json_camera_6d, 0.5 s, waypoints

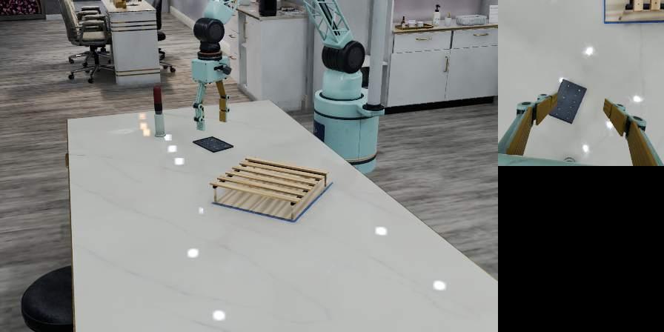R -139 -169 2197, 1 93 37, -61 30 -73, 118. Base. Camera 786, -1 -93 -38
{"arm": {"position": [-0.139, -0.169, 2.197], "rotation": [0.793, 0.218, -0.568, -0.609, 0.301, -0.734], "gripper": 0.118}, "base": [0.000, 0.000, 0.000]}

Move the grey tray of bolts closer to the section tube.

{"arm": {"position": [-0.146, -0.140, 2.272], "rotation": [0.609, 0.293, -0.737, -0.794, 0.235, -0.561], "gripper": 0.118}, "base": [0.000, 0.000, 0.000]}
